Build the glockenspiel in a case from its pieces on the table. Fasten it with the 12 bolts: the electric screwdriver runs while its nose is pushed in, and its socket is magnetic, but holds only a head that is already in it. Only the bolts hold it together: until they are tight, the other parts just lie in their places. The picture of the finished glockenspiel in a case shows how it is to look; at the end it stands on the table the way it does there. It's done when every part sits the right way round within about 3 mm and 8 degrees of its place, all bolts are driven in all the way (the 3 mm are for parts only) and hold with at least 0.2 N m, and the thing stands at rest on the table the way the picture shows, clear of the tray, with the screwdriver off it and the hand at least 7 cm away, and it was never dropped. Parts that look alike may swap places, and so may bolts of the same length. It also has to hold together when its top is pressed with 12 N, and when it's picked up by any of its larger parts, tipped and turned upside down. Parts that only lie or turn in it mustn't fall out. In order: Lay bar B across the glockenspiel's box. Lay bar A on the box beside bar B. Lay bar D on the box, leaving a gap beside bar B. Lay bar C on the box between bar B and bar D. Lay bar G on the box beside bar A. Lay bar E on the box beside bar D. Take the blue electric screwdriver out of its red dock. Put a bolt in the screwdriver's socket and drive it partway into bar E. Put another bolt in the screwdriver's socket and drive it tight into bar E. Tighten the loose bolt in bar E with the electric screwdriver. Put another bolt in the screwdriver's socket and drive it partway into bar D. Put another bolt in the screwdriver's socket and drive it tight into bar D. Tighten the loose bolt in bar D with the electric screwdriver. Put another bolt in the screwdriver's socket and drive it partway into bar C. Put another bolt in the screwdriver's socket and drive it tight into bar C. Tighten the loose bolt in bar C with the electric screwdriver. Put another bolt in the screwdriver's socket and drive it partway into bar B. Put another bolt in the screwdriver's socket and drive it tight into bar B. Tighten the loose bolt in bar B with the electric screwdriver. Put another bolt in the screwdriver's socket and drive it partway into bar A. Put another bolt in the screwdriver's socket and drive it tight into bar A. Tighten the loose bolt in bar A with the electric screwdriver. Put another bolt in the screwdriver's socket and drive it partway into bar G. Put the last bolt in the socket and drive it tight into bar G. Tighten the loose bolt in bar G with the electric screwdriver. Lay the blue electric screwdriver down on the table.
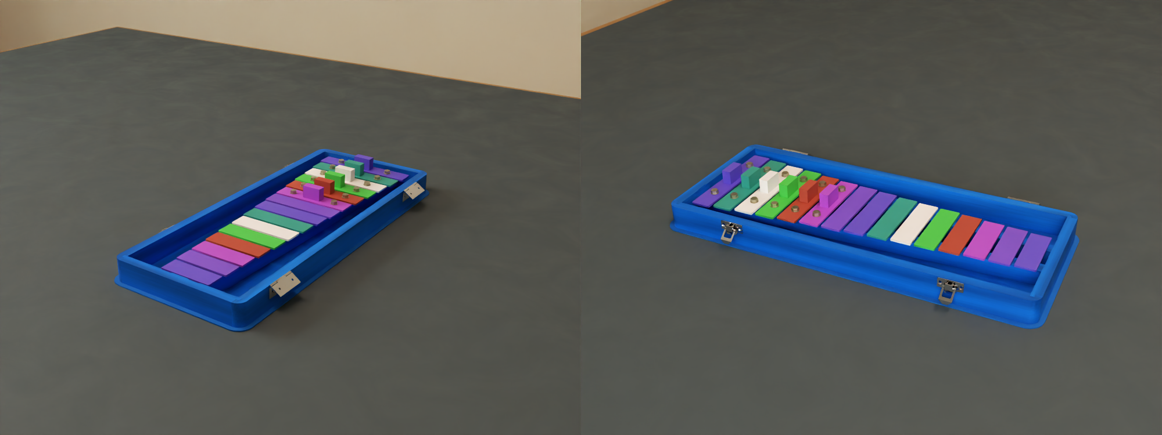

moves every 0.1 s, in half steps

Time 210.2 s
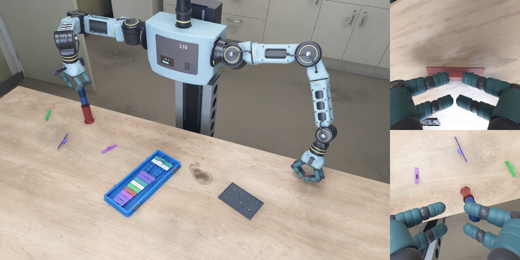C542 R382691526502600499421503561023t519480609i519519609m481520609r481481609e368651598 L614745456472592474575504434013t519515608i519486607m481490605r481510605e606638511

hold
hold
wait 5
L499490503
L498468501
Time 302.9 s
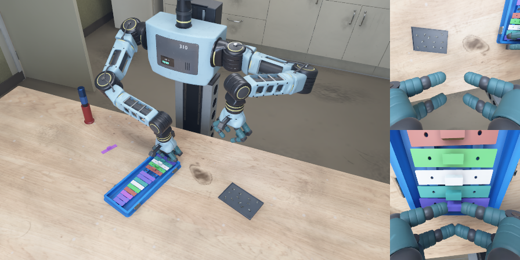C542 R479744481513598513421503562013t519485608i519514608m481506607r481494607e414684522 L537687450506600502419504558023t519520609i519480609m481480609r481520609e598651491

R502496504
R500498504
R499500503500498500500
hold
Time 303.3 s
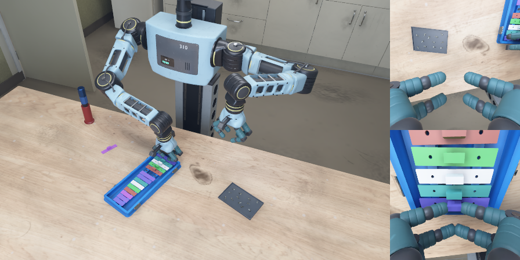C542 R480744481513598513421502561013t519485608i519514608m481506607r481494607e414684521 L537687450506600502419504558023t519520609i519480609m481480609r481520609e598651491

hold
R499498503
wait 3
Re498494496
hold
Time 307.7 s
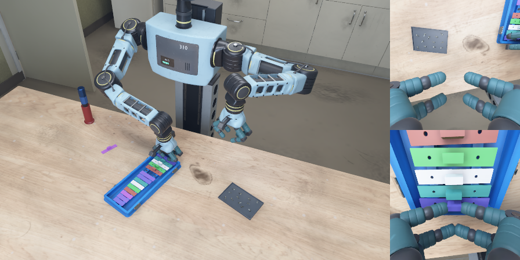C542 R480744481513598513422502562013t519485608i519514608m481506607r481494607e414682521 L537687450506600502419504558023t519520609i519480609m481480609r481520609e598651491

hold
hold
hold
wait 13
R499496503
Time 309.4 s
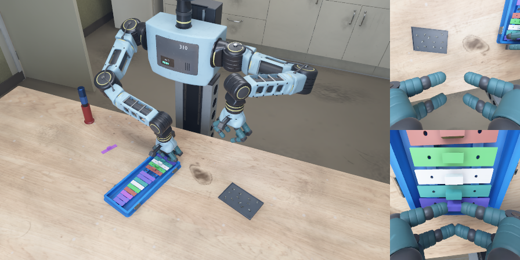C542 R480744481513598513422502562013t519485608i519514608m481506607r481494607e413682520 L537687450506600502419504558023t519520609i519480609m481480609r481520609e598651491

R498496501500498500500
hold
R498500501
R499500503
hold
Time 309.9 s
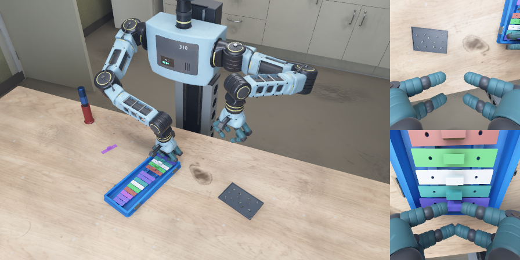C542 R480744481513598513421502562013t519485608i519514608m481506607r481494607e414682520 L537687450506600502419504558023t519520609i519480609m481480609r481520609e598651491

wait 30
R500498504
hold
R500498504
hold
hold
hold
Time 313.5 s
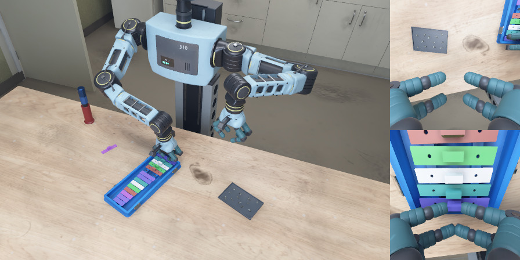C542 R480744481513598513421502562013t519485608i519514608m481506607r481494607e413682520 L537687450506600502419504558023t519520609i519480609m481480609r481520609e598651491

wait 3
Re500490496
hold
Rt500502499i500497499m500498499r500502499
R499500503t500500501i500501500m500500501r500500501
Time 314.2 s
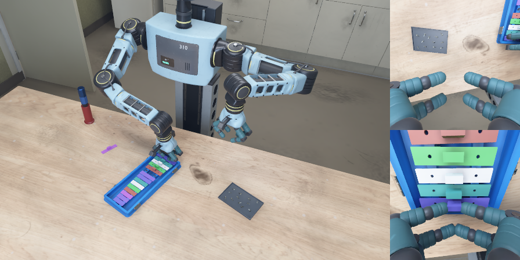C542 R480744481513598513421502562013t519485608i519514608m481506607r481494607e413681520 L537687450506600502419504558023t519520609i519480609m481480609r481520609e598651491

Rt500498500i500502500m500502500r500498500
Rt500496499i500504499m500504499r500496499
Rt500493500i500506500m500512500r500488500
hold
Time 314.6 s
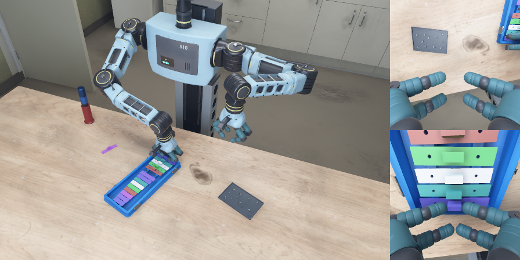C542 R480744481513598513421502562021t519481608i519518608m481511608r481489608e413681520 L537687450506600502419504558023t519520609i519480609m481480609r481520609e598651491

Rt500499501i500502501m500509501r500491501
hold
Rt500502501
hold
Rt500501500
Rt500501500
hold
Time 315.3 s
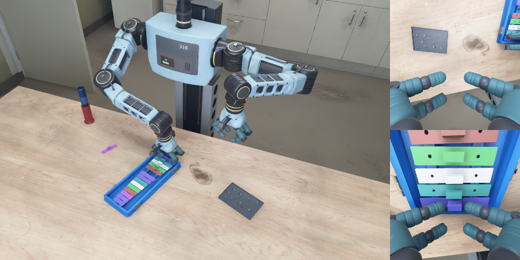C542 R480744481513598513421502562023t519481609i519520609m481520609r481480609e413681520 L537687450506600502419504558023t519520609i519480609m481480609r481520609e598651491

hold
Re500490496
hold
Ri500500501
hold
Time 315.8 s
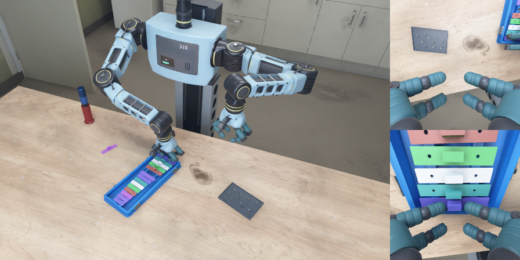C542 R480744481513598513421502562023t519481609i519520609m481520609r481480609e413680519 L537687450506600502419504558023t519520609i519480609m481480609r481520609e598651491

Rt500499501
Rt500499500
hold
hold
hold
hold
hold
Ri500501501
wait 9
R501500502498500501500i500502501m500501500r500499500
R501502502496500502500
R499502503495498504500
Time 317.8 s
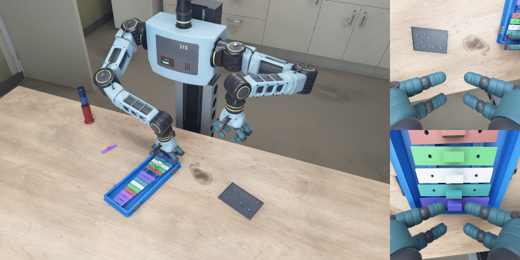C542 R480744481513598512421502562024t519480609i519520609m481520609r481480609e413679519 L537687450506600502419504558023t519520609i519480609m481480609r481520609e598651491

R499504503496498506500
Rt500505500i500496500m500495500r500505500
Ri500495500
Rt500505500
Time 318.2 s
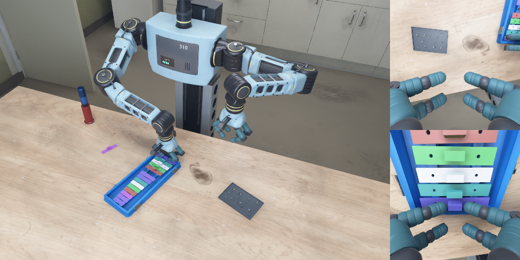C542 R480745481510599511421501561018t519483609i519518609m481517609r481483609e414679519 L537687450506600502419504558023t519520609i519480609m481480609r481520609e598651491

Rt500504500i500495500m500495500r500505500
Rt500499500i500500501m500495500r500505500
hold
Ri500501500m500495500r500505500
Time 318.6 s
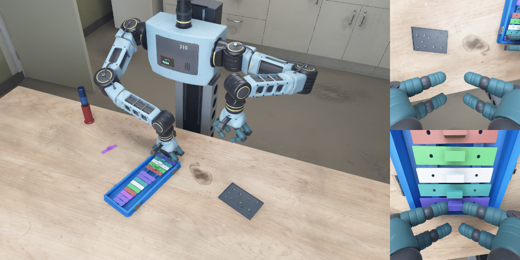C542 R480745481509599511421501561015t519484608i519516609m481512609r481488609e414679519 L537687450506600502419504558023t519520609i519480609m481480609r481520609e598651491

Rm500495500r500505500
hold
Rm500495501r500505501
Ri500499500m500499500r500501500
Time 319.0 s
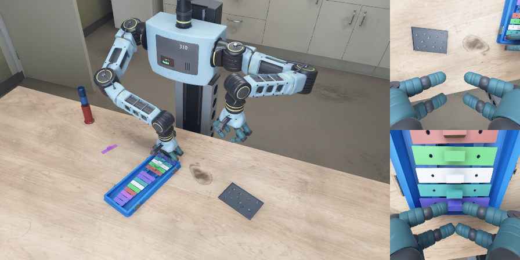C542 R480745481510599511421501561016t519484608i519516608m481507609r481493609e414679519 L537687450506600502419504558023t519520609i519480609m481480609r481520609e598651491

Rt500501500i500497499m500498498r500502498
Rt500503499i500495498m500496496r500504496
Rt500504498i500494497m500495496r500505496
Rt500504498i500494497
Ri500494497
Re499486494
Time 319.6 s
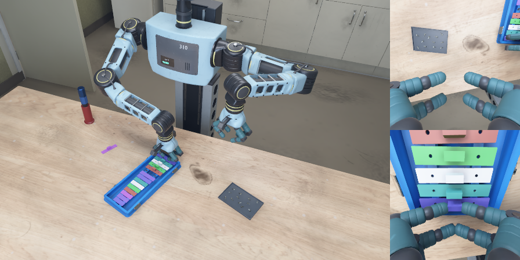C542 R480745481510599511421501561013t519485608i519515608m481506608r481494608e414679519 L537687450506600502419504558023t519520609i519480609m481480609r481520609e598651491

Rr500505497
hold
Rm500495497
hold
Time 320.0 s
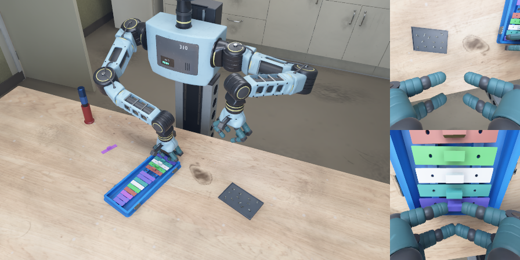C542 R480745481510599511421501561013t519485608i519515608m481506608r481494608e413677518 L537687450506600502419504558023t519520609i519480609m481480609r481520609e598651491

hold
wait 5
R498496501
R498494501
R498494501
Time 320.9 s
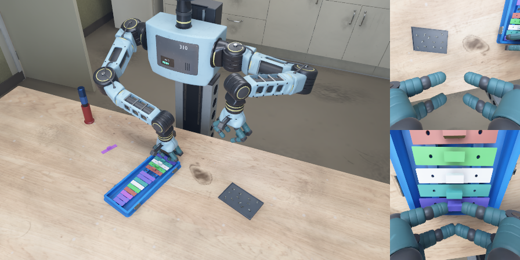C542 R480745481510599511421501561013t519485608i519515608m481506608r481494608e413677518 L537687450506600502419504558023t519520609i519480609m481480609r481520609e598651491

hold
hold
hold
hold
hold
hold
R499498503
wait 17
R498498501498502501500
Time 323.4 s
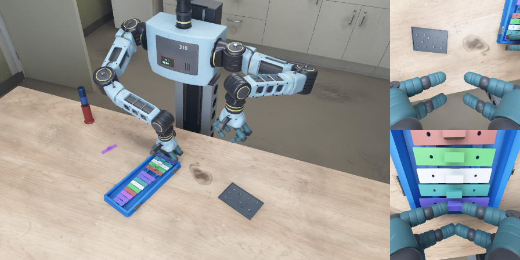C542 R480744481510599511421501561013t519485608i519515608m481506608r481494608e413677518 L537687450506600502419504558023t519520609i519480609m481480609r481520609e598651491

R498498501495502504500
hold
hold
R502498504498500501500
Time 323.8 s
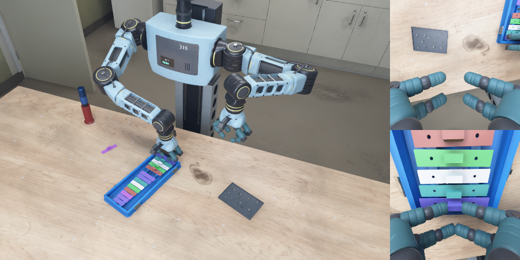C542 R479744481508599509421501562013t519485608i519515608m481506608r481494608e413676518 L537687450506600502419504558023t519520609i519480609m481480609r481520609e598651491

hold
R499498503
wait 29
R499500503
R499502503
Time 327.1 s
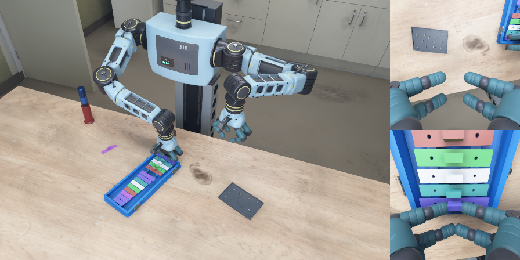C542 R479744481508599509421501562013t519485608i519515608m481506608r481494608e413676518 L537687450506600502419504558023t519520609i519480609m481480609r481520609e598651491

R499504503
hold
hold
hold
hold
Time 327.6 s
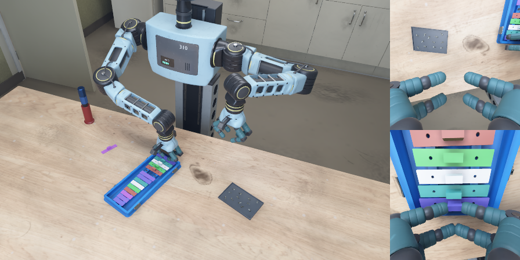C542 R479745481508599509421501562013t519485608i519515608m481506608r481494608e413677518 L537687450506600502419504558023t519520609i519480609m481480609r481520609e598651491

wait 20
Rt500503499i500496498m500497498r500503498
Rt500501499i500499499m500499499r500501499
Rt500499500i500501500m500501500r500499500
Rt500497500i500503500m500503500r500497500
Rt500495500i500505500m500505500r500495500
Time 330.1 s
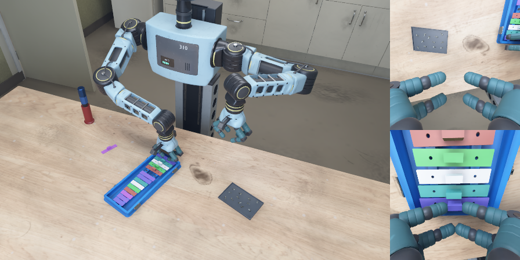C542 R479745481508599509421501562018t519483608i519517609m481508608r481492608e413677518 L537687450506600502419504558023t519520609i519480609m481480609r481520609e598651491

Rt500493500i500507500m500512500r500488500
Rt500497500i500503500
Rt500500501
hold
